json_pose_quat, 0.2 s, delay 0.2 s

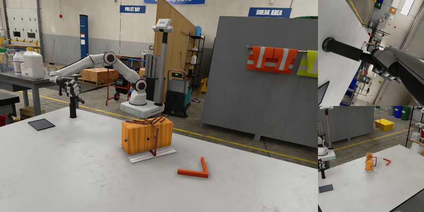R 725 -23 159, 67 68 -29, -69 72 9, 0, tips 92 136 113, 31 50 89, 8 54 78, -17 56 79, -41 61 67. Base. Camera 1332 1049 503, -81 -51 -30, -56 82 10
{"arm": {"position": [0.725, -0.023, 0.159], "rotation": [0.539, -0.275, 0.754, 0.254], "gripper": 0.000, "thumb": [0.092, 0.136, 0.113], "index": [0.031, 0.050, 0.089], "middle": [0.008, 0.054, 0.078], "ring": [-0.017, 0.056, 0.079], "little": [-0.041, 0.061, 0.067]}, "base": [0.000, 0.000, 0.000]}

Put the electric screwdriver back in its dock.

{"arm": {"position": [0.725, -0.024, 0.160], "rotation": [0.538, -0.276, 0.755, 0.254], "thumb": [0.092, 0.136, 0.114], "index": [0.031, 0.074, 0.126], "middle": [0.007, 0.069, 0.124], "ring": [-0.017, 0.071, 0.122], "little": [-0.041, 0.065, 0.102]}}
